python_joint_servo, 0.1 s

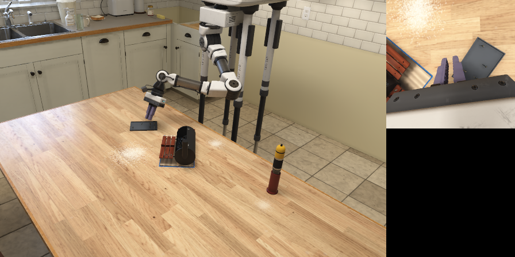R joints -74 64 97 126 140 84 -58, 719 55 93, 48 7 -87, 14 -99 0, 11. Torso joints 685. Base. Camera 1571 1298 891, -60 -63 -50, -74 67 4
arm.servo_j([-1.288, 1.112, 1.691, 2.195, 2.447, 1.474, -1.017])
arm.gripper.move(0.011)
torso.move(0.685)
base.move(0.000, 0.000, 0.000)

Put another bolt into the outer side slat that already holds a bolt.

arm.servo_j([-1.227, 1.050, 1.749, 2.260, 2.660, 1.591, -1.251])
